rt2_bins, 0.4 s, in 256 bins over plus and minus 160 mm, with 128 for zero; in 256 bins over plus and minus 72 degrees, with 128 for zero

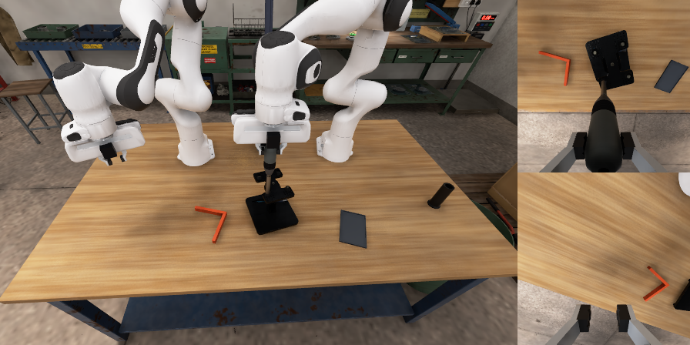R 399 -521 280, 0 -1 -100, -42 91 -1, 28. L 475 -37 363, 1 0 -100, 0 100 0, 36. Camera 991 -105 770, -72 5 -69, 6 100 1

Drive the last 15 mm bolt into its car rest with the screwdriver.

0 128 128 128 128 128 128 166 127 131 149 128 128 128 255
